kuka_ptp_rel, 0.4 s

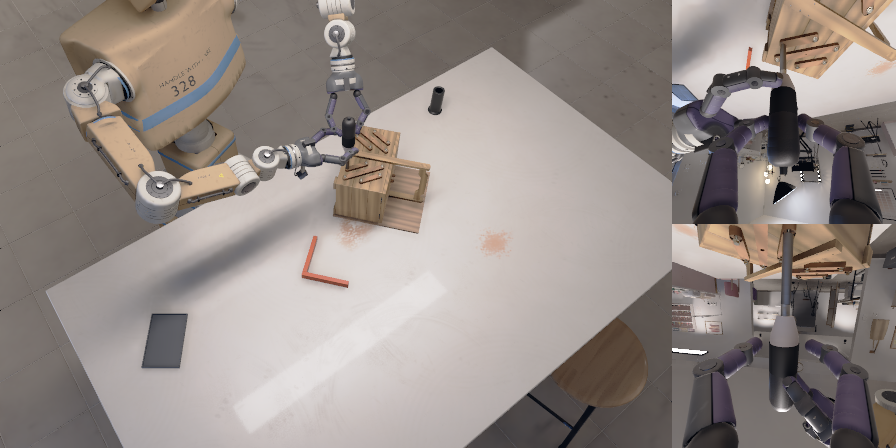R joints 77 24 -99 94 5 -11 -12, 518 65 1041, 50 85 -19, -86 51 1, 50, tips 0 -34 146, 0 33 146. L joints 106 27 -90 93 -60 1 23, 518 72 1080, 40 -47 -79, 74 67 -2, 28, tips 0 22 145, 0 -23 146. Torso joints 509. Base. Camera 996 -780 2135, -28 47 -84, 85 52 0

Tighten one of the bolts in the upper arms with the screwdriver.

R: PTP_REL {A1 -0.26, A2 -0.09, A3 -0.07, A4 -0.26, A5 0.21, A6 0.16, A7 -0.22}
R: GRIP(49.1)
R: SET_thumb({thumb_x 0.0, thumb_y 2.1, thumb_z 0.0})
R: SET_index({index_x 0.0, index_y -2.7, index_z 0.0})
L: PTP_REL {A1 -0.11, A2 0.01, A3 -0.01, A4 0.14, A5 0.05, A6 -0.16, A7 0.06}
L: GRIP(12.9)
